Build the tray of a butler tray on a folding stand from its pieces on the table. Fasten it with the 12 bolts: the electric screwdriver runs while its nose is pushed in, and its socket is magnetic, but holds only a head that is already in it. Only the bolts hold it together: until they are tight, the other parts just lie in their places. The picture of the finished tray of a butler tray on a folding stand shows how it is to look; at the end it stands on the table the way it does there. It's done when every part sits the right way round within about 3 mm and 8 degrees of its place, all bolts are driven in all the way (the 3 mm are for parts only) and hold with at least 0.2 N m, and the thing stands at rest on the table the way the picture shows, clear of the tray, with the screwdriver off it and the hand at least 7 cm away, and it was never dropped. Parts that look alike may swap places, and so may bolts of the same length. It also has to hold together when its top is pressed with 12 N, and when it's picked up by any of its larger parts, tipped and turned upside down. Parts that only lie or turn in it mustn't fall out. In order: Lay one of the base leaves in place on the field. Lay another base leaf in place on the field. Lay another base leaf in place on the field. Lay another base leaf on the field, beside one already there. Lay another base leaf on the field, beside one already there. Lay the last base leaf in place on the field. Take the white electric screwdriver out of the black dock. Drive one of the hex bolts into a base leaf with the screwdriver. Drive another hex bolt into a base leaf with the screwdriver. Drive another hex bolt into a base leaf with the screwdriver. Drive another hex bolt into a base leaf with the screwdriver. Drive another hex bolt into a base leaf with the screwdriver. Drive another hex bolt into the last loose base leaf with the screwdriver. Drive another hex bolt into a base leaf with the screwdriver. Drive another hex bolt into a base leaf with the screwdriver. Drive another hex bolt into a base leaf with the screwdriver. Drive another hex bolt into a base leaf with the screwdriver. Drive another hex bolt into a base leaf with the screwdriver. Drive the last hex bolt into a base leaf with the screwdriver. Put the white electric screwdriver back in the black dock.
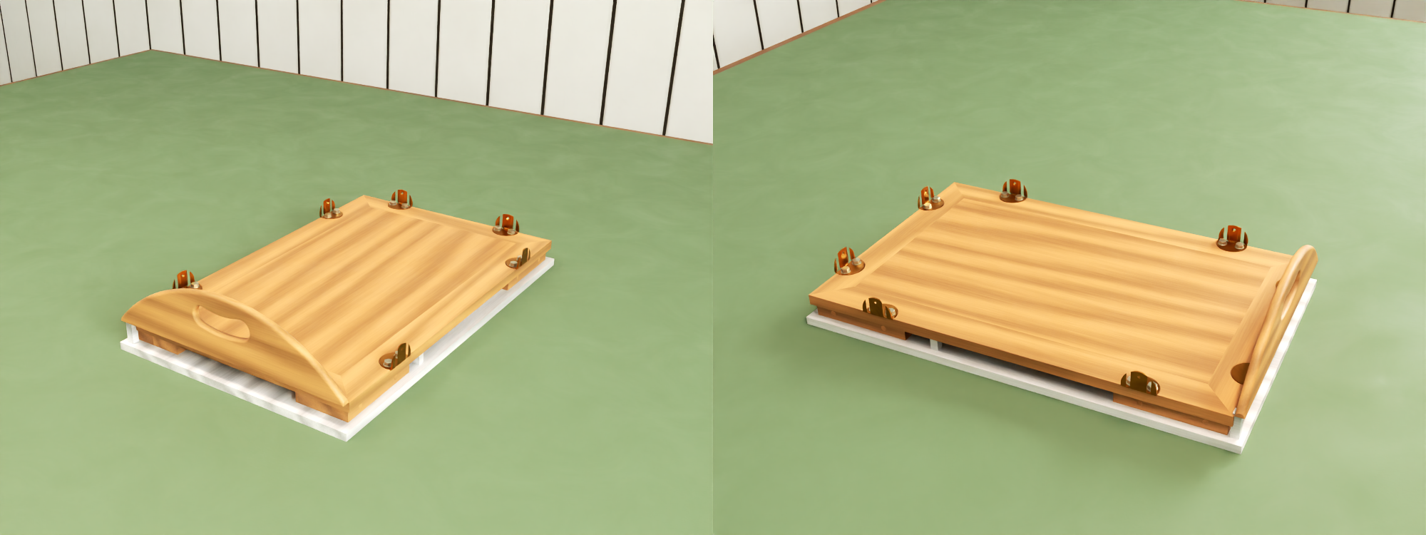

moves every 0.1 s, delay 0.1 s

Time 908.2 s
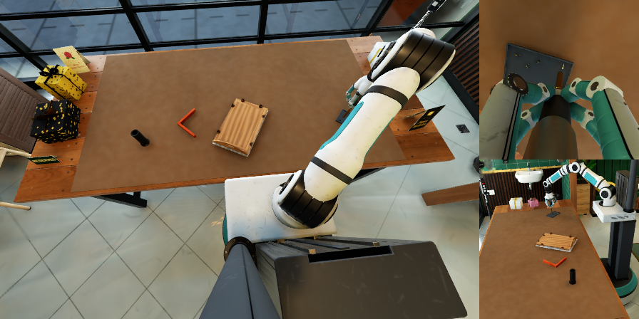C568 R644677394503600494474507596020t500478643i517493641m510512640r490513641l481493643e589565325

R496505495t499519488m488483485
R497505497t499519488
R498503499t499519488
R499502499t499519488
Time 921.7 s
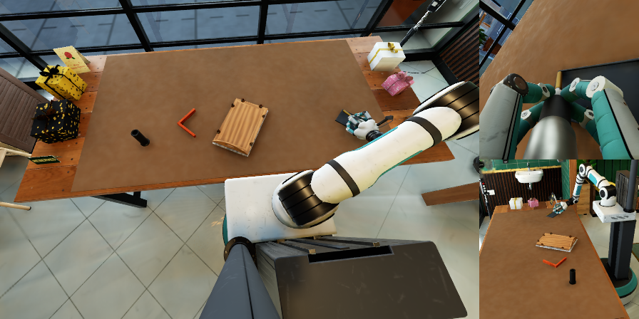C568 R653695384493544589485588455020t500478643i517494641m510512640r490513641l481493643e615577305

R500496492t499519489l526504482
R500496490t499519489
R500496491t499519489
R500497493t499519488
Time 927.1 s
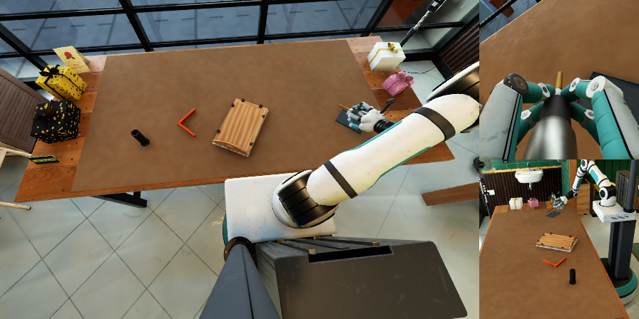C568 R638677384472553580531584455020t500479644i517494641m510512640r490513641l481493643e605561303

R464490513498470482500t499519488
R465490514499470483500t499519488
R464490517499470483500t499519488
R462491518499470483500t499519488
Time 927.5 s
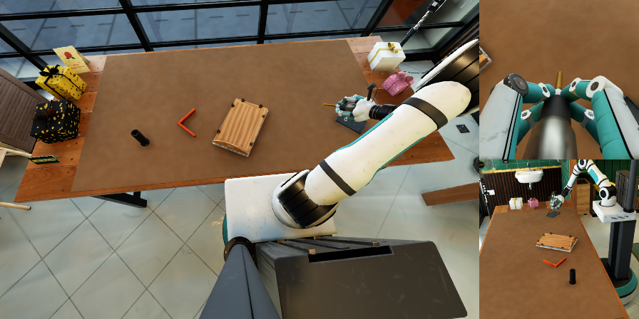C568 R620673391454566559571567480020t500479643i517494641m510512640r490513641l481493643e597557309

R461492517500470484500t499519488
R461492515500470484500t499519488
R461492515501470484500t499519488
R460491516501470485500t499519488
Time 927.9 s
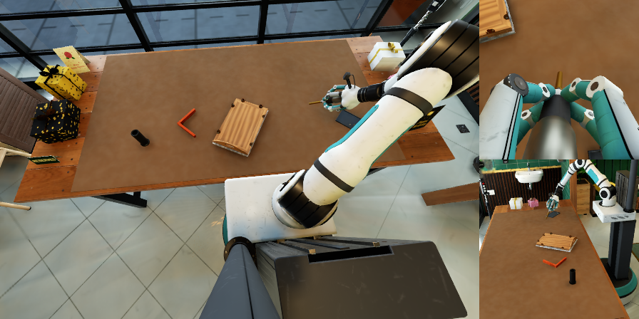C568 R605671397450577540586550513020t500479643i517493641m510512640r490513641l481493643e587554315

R459491516501470485500t499519488
R458491515501470485500t499519488
R456492514502470486500t499519488
R455492514502469486500t499519488
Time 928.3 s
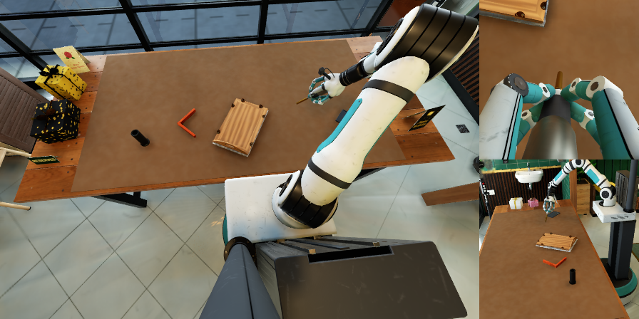C568 R587669403455587519580530552020t500479643i517493641m510512640r490513641l481493643e576552321

R454492513502469486500t499519488
R455492513502469487500t499519488
R454494512502469487500t499519488
R453496510502469487500t499519488
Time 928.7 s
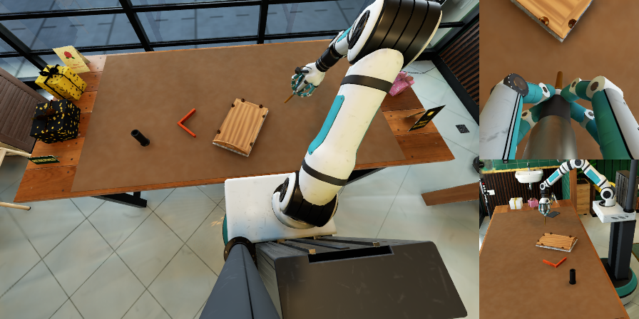C568 R568667409469595503551514585020t500479643i517493641m510512640r490513641l481493643e563550326

R451496509502469488500t499519488i477506484
R449495508502469488500t499519488
R449497505502469488500t499519488
R450499503502470488500t499519488
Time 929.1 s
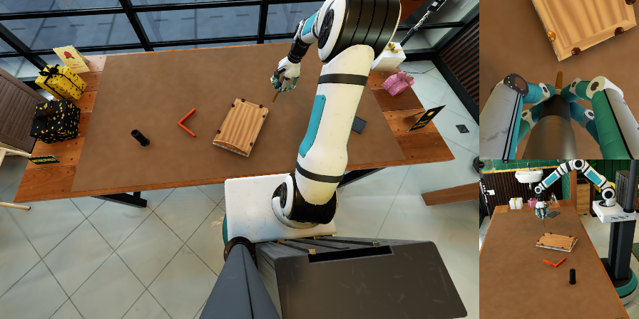C568 R547666412488599495507506600020t500479643i517494641m510512640r490513641l481493643e549550328

R456502502501474489500t499519488
R464504501501479492500t499519488
R478506500500487496500t499519488
R491507500499494498500t499519488
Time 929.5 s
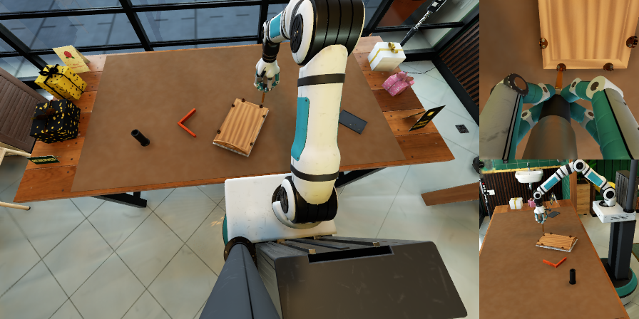C568 R532668413503600495476506597020t500479643i517494641m510512640r490513641l481493643e539552330

R498505500t499519488
Rt499519488
Rt499519488
R501498499t499519489
Rt499519489
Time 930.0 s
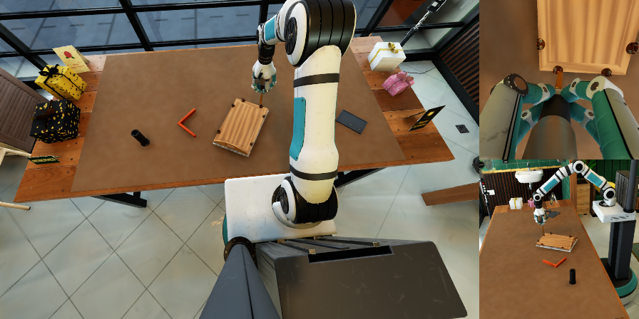C568 R531670413504600494475507597020t500479644i517494641m510512640r490513641l481493643e538553331

Rt499519489
Rt499519488
Rt499519488
Rt499519488
Rt499519488
Rt499519489
Rt499519489
Rt499519488
Rt499519488
Rt499519488
Rt499519488
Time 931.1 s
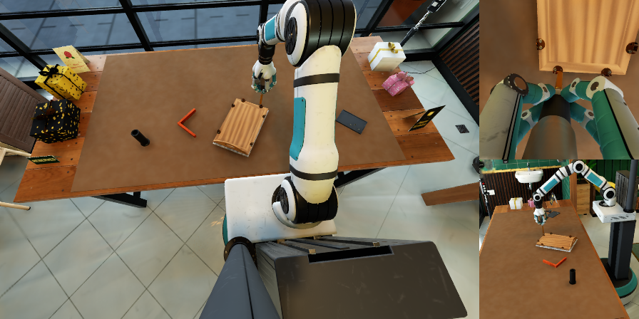C568 R531670413504600494475507597020t500479643i517494641m510512640r490513641l481493643e538553331

Rt499519488
Rt499519489
Rt499519489
Rt499519488
Rt499519488
Rt499519488
Rt499519488
Rt499519488
Rt499519488
Rt499519488l526504483
Rt499519488r512482486
R501500499t499519488
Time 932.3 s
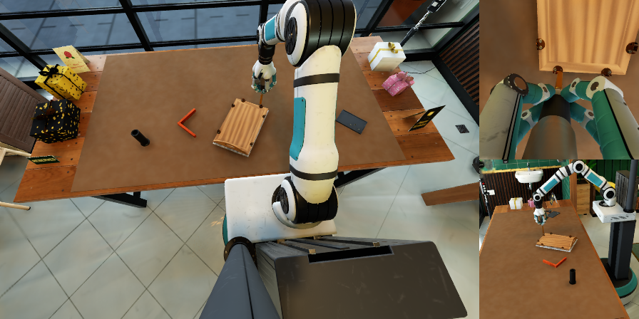C568 R531670413504600494475507597020t500479643i517494641m510512640r490513641l481493643e538553331

R500503498t499519488
R500505497t499519488
R501505498t499519488
R501504499t499519489r511482486
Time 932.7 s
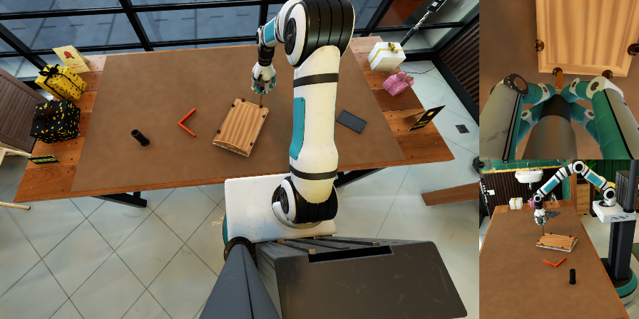C568 R531673413504600494475507597020t500479643i517494641m510512640r490513641l481493643e538554332

R501502500t499519489
R500501500t499519488
Rt499519488
R501500499t499519488
